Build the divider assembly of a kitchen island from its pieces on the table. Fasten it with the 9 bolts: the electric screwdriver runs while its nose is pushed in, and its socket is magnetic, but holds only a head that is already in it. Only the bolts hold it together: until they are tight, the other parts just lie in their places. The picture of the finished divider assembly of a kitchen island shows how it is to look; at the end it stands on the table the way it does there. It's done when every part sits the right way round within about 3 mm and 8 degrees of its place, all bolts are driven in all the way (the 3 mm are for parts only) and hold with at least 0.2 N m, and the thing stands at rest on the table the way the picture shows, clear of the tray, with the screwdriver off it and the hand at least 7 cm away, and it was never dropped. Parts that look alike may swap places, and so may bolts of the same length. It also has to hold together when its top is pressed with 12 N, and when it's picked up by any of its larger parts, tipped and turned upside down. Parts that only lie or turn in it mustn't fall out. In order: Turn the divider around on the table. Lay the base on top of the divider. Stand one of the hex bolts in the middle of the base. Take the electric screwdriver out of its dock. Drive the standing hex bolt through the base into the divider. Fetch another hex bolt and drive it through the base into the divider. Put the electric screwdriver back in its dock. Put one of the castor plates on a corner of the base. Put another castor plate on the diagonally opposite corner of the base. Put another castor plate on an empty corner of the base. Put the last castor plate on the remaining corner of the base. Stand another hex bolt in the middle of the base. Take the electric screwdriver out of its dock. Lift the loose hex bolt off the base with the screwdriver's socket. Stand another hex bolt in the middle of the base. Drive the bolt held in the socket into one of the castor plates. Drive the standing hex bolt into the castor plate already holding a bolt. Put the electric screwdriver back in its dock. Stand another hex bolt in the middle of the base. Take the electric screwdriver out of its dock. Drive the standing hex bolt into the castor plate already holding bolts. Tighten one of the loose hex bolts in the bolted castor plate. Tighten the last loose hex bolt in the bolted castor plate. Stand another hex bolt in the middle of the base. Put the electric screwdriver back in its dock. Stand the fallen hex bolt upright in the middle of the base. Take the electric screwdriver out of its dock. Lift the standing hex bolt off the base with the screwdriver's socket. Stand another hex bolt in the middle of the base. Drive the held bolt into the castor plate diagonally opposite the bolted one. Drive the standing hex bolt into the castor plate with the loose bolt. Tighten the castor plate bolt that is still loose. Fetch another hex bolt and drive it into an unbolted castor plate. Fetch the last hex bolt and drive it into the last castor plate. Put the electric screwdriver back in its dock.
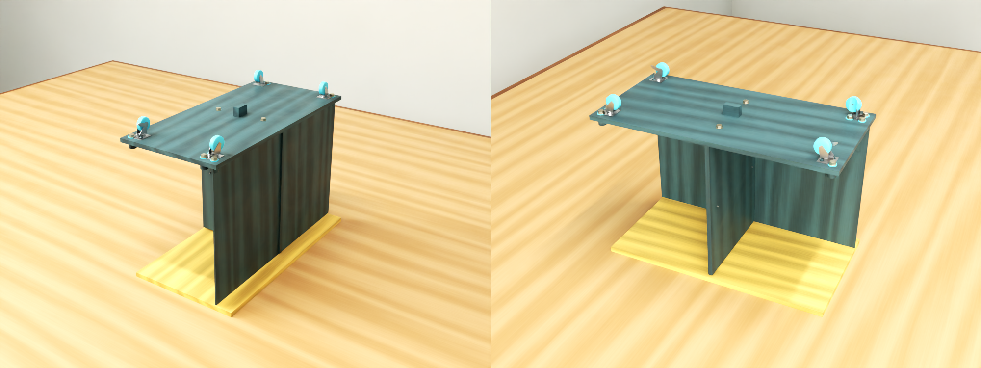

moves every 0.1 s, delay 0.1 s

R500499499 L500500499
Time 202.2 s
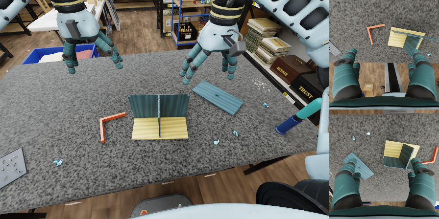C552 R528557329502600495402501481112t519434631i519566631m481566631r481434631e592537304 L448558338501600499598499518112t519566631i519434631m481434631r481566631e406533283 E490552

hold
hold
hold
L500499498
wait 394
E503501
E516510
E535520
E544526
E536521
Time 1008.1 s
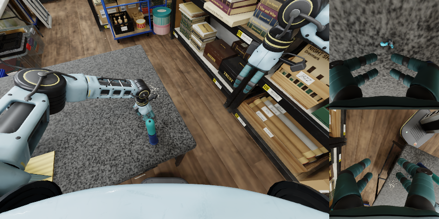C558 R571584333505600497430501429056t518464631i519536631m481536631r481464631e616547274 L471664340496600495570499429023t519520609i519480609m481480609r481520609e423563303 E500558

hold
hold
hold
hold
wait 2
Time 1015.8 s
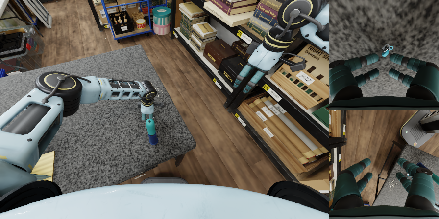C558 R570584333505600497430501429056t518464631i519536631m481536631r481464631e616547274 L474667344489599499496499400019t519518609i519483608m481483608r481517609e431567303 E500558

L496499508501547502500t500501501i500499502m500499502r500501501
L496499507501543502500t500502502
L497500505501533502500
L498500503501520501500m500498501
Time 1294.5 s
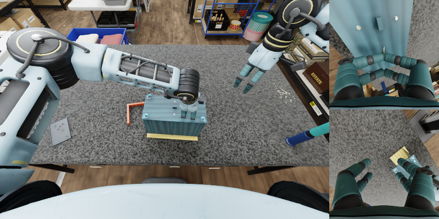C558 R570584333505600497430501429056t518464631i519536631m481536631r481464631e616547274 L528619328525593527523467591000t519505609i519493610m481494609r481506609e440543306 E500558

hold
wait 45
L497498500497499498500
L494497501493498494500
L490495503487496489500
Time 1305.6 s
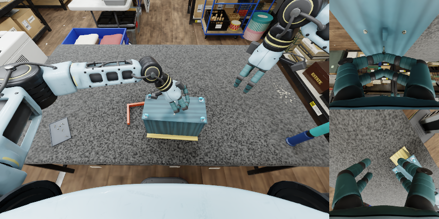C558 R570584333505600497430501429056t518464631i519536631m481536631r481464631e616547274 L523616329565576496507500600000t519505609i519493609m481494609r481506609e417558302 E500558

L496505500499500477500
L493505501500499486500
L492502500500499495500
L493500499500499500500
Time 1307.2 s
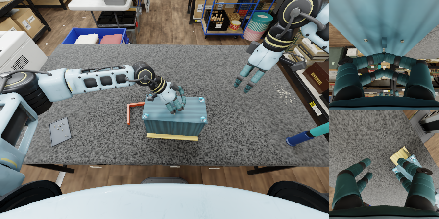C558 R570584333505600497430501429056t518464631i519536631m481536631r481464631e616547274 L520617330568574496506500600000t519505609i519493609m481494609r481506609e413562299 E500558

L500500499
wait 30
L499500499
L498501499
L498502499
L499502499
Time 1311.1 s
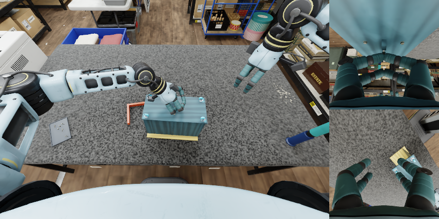C558 R570584333505600497430501429056t518464631i519536631m481536631r481464631e616547274 L520618330568574496506500600000t519505609i519493609m481494609r481506609e413562299 E500558

L499502499
L499502498
hold
hold
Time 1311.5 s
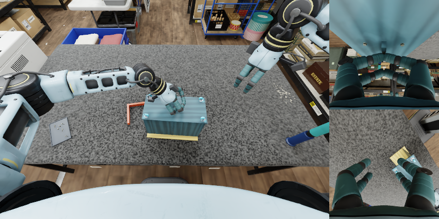C558 R570584333505600497430501429056t518464631i519536631m481536631r481464631e616547274 L520619330568573496506500600000t519505609i519493609m481494609r481506609e413563299 E500558

L499500499
hold
hold
hold
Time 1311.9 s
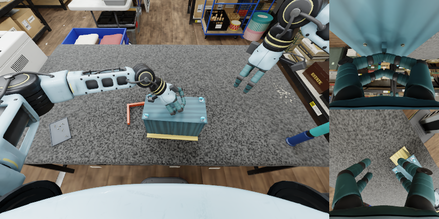C558 R570584333505600497430501429056t518464631i519536631m481536631r481464631e616547274 L520620330568574496506500600000t519505609i519493609m481494609r481506609e413563299 E500558

hold
hold
hold
hold
L499500499
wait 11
L499499499
hold
hold
hold
hold
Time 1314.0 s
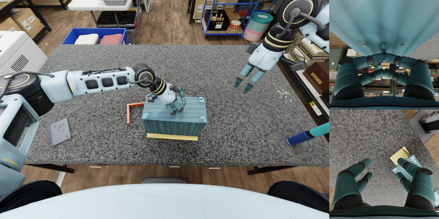C558 R570584333505600497430501429056t518464631i519536631m481536631r481464631e616547274 L520620330568574496506500600000t519505609i519493609m481494609r481506609e413563299 E500558

hold
hold
hold
hold
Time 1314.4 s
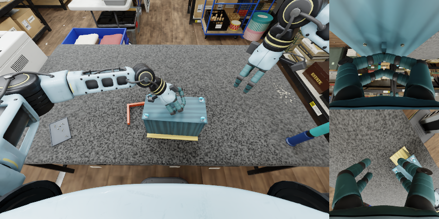C558 R570584333505600497430501429056t518464631i519536631m481536631r481464631e616547274 L520619330568574496506500600000t519505609i519493609m481494609r481506609e413563299 E500558

hold
Lt500497497i500505496m500504497r500496497
Lt500499499i500502499m500501499r500499499
Lt500505500i500497500m500496500r500504500
Lr500504500
hold
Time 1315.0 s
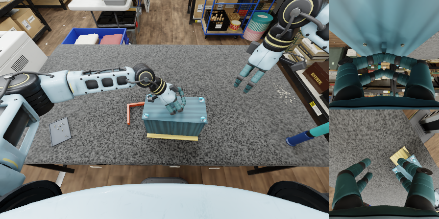C558 R570584333505600497430501429056t518464631i519536631m481536631r481464631e616547274 L520619330568574496506500600000t519506609i519493609m481493609r481507609e413563299 E500558

hold
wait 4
L499499498
L498496498
L496493499
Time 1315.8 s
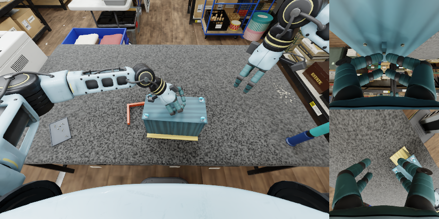C558 R570584333505600497430501429056t518464631i519536631m481536631r481464631e616547274 L520619330568574496506500600004t519510609i519490610m481490609r481510609e413563299 E500558

L495486500
L495482500500500501500i500499500m500499500r500501500
L498484500500500507500e507481507
L502489499501500514500
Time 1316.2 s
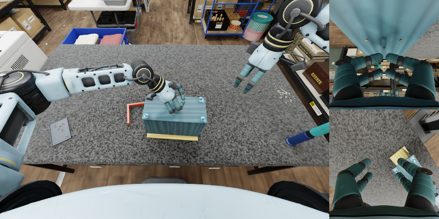C558 R571584333505600497430501429056t518464631i519536631m481536631r481464631e616547274 L518615330567574496506500600004t519510609i519490610m481490609r481510609e412561299 E500558

L506494498502501519500
L508496498502501522500t500501500i500499500m500499500r500501500
L509498498502500524500
L509498498502500524500m500499500
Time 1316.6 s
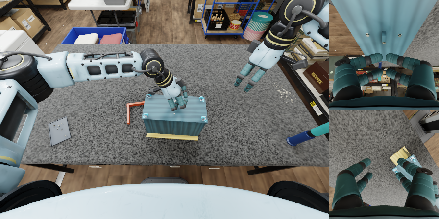C558 R570583333505600497430501429056t518464631i519536631m481536631r481464631e616547274 L519613330551586497507500600005t519511609i519489610m481489609r481511609e418552303 E500558

L509498497502500525500
L508498497502500524500t500501500i500499500m500499500r500501500
L507498497502500521500
L505499498502500517500
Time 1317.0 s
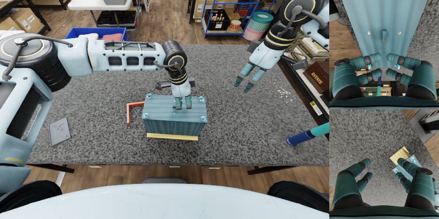C558 R570583333505600497430501429056t518464631i519536631m481536631r481464631e616547274 L521613330527596498507500600007t519512610i519489610m481488609r481512609e433545306 E500558

L503499498502500511500
hold
hold
L499499499
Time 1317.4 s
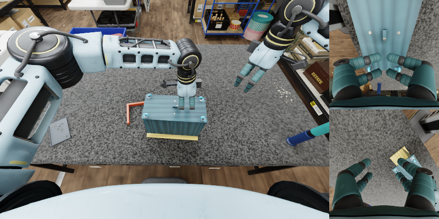C558 R570583333505600497430501429056t518464631i519536631m481536631r481464631e616547274 L522613329515599500507499600008t519512610i519488610m481488609r481512609e441542306 E500558

hold
hold
hold
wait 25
R506500497
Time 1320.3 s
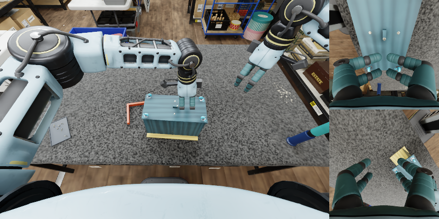C558 R570583333505600497430501429056t518464631i519536631m481536631r481464631e616547274 L522613329515599500507499600008t519512610i519488610m481488609r481512609e442542306 E500558

R518501493
R534503488
R549504484
R559506481
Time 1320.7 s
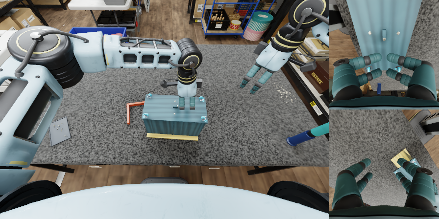C558 R577583331504600497430501429056t518464631i519536631m481536631r481464631e618547271 L522613329515599500507499600008t519512610i519488610m481488609r481512609e442542306 E500558

R565507479
R566507478
R567507478
R566507479
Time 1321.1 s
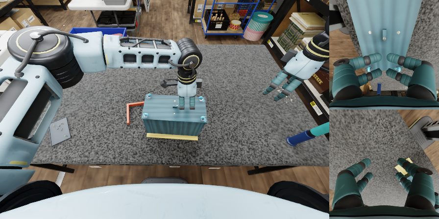C558 R597586325504600497430501429056t518464631i519536631m481536631r481464631e623548257 L522613330515599500507499600008t519512610i519488610m481488609r481512609e442542306 E500558

R566506479
R565506479
R564507478
R563507477
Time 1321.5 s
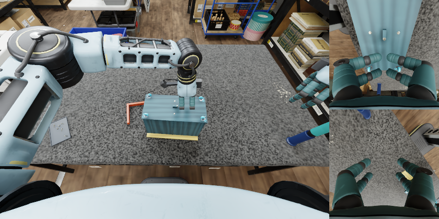C558 R619588319504600497430500429056t518464631i519536631m481536631r481464631e626547245 L522613330515599500507499600008t519512610i519488610m481488609r481512609e442542306 E500558

R563507477
R564506477
R566507477
R566508478
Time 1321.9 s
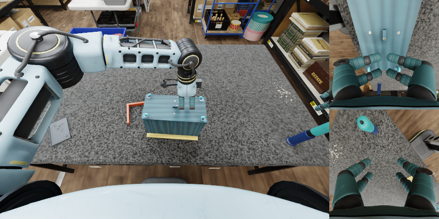C558 R639591312504600497430500429056t518464631i519536631m481536631r481464631e626546239 L522613330515599500507499600008t519512610i519488610m481488609r481512609e442542306 E500558

R565507479
R557506481
R546505484
R530503488
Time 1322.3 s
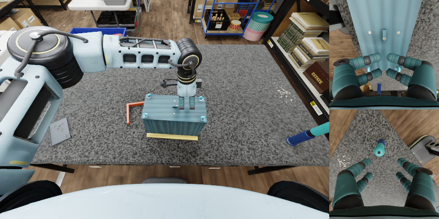C558 R659593306503600497430500429056t518464631i519536631m481536631r481464631e626546238 L522613330515599500507499600008t519512610i519488610m481488609r481512609e441542306 E500558

R516502493
hold
hold
hold
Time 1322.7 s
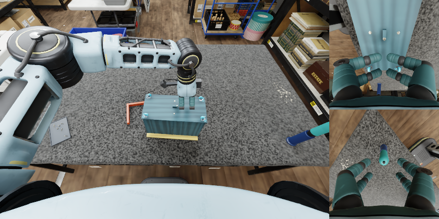C558 R666594304504600497430501429056t518464631i519536631m481536631r481464631e626546239 L522613330515599500507499600008t519512610i519488610m481488609r481512609e441542306 E500558

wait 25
R498503500
R495512502
R493522504501501499500
R492527504
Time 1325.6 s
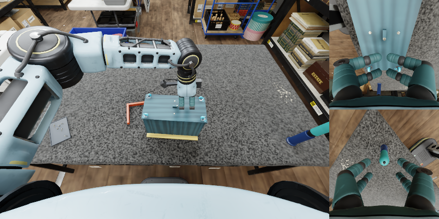C558 R665596305505600496430501429056t518464631i519536631m481536631r481464631e626546240 L522613330515599500507499600008t519512610i519488610m481488609r481512609e441542306 E500558

R492524503
R494516501
hold
hold
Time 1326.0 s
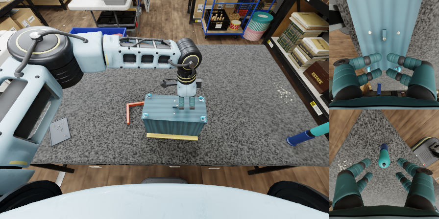C558 R663603306506600497429502429056t518464631i519536631m481536631r481464631e626547239 L522613330515599500507499600008t519512610i519488610m481488609r481512609e441542306 E500558

hold
R499499499
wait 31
R499504499
R499516500
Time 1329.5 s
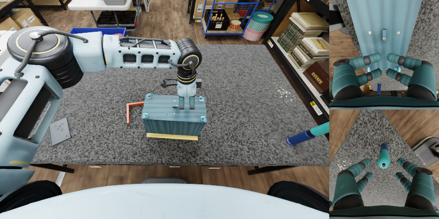C558 R663604306505600497429502429056t518464631i519536631m481536631r481464631e626547239 L522613330515599500507499600008t519512610i519488610m481488609r481512609e441542306 E500558

R499529500
R499540500
R498543499t500502500i500497500m500497500r500503500
R498538499t500507499i500489499m500489499r500511499
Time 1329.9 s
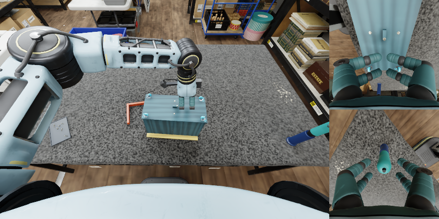C558 R663612307505600497429502429056t518464631i519536631m481536631r481464631e626548240 L522613330515599500507499600008t519512610i519488610m481488609r481512609e442542306 E500558

R499530499t500514498i500479496m500479496r500521496
R499522499t500524493i500465488m500465488r500535488
R500515498t500530489i500459480m500459480r500541480
R499508498t500497502i500508503m500508503r500492503
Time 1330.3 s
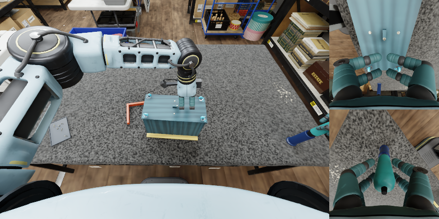C558 R663623307505600497429502429025t518477629i519518628m481518628r481482628e626549242 L522613330515599500507499600008t519512610i519488610m481488609r481512609e441542306 E500558

R499505499t500490505i500515506m500519507r500484506
Rt500488505i500518506m500523507r500481506
Ri500512503m500515503r500486503
Rt500499500i500502500m500504500r500497500
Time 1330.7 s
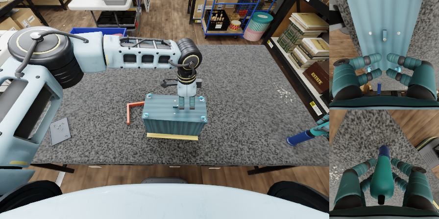C558 R664625307505600497429502429034t519474632i519525631m481524631r481476631e626550243 L522613330515599500507499600008t519512610i519488610m481488609r481512609e442542307 E500558

Rt500502499i500498499m500498499r500502499
Ri500497499
Rm500497500
R500500499
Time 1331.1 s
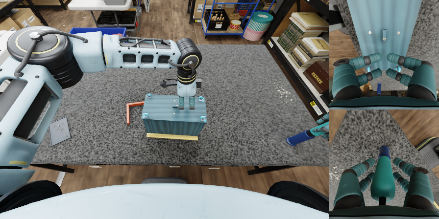C558 R663625307506600497429502429038t519473631i519527631m481528631r481473631e626550243 L522613330515599500507499600008t519512610i519488610m481488609r481512609e441542306 E500558

R500501499i500499500
R499502499
hold
R499501499
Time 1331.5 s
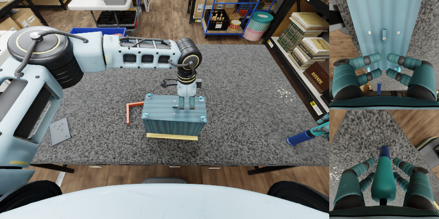C558 R663626306505600497429502429036t519474631i519526631m481526631r481473631e626550243 L522613330515599500507499600008t519512610i519488610m481488609r481512609e441542306 E500558

R499502499
R499502499
R499502499
R499502498
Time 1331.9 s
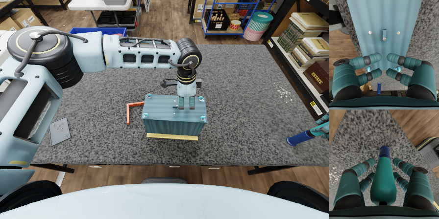C558 R663627307505600497429502429036t519474631i519526631m481526631r481473631e626550243 L522613330515599500507499600008t519512610i519488610m481488609r481512609e442542306 E500558

R498501498
R498501499
R498501499
R499502499
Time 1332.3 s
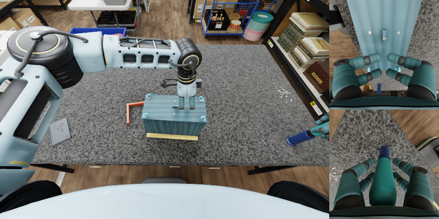C558 R663628306505600497429502429036t519474631i519526631m481526631r481473631e626550243 L522613330515599500507499600008t519512610i519488610m481488609r481512609e441542306 E500558

R499502499
R499502499
R499502499
R499503499
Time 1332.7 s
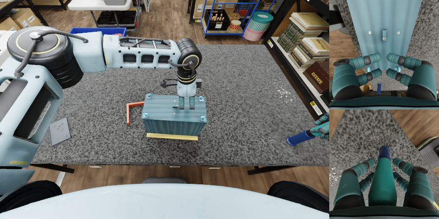C558 R663629306505600497429502429036t519474631i519526631m481526631r481473631e626550244 L522613330515599500507499600008t519512610i519488610m481488609r481512609e442542306 E500558

R499499499
hold
hold
hold
hold
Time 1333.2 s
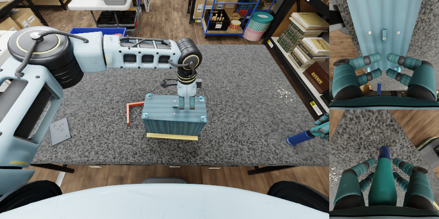C558 R663628306505600497429502429036t519474631i519526631m481526631r481473631e626550244 L522613330515599500507499600008t519512610i519488610m481488609r481512609e442542306 E500558

hold
hold
hold
R500500499
R500501499
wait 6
Rt500505500i500495500m500495500r500504500
hold
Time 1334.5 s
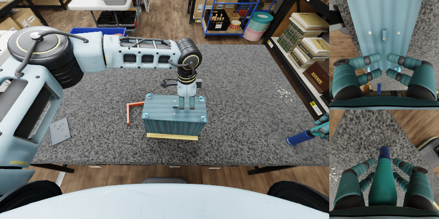C558 R664629307506600497429502429036t519474631i519526631m481526631r481473631e626550244 L522613330515599500507499600008t519512610i519488610m481488609r481512609e442542306 E500558

Rt500505500i500495500m500495500r500505500
Rt500505500i500495500m500495500r500504500
Rr500504500
Rt500502499i500497499r500502499
